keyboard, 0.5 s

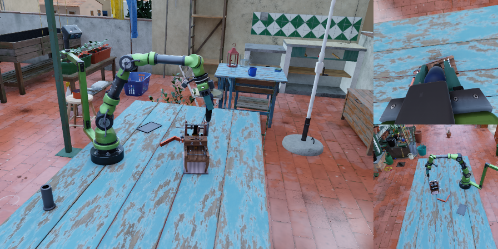R 132 487 1345, 37 93 -4, -11 0 -99, 39. Camera 811, 2 40 92, 100 -4 0

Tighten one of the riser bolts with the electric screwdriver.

> d3 f36 s31 e5 x38
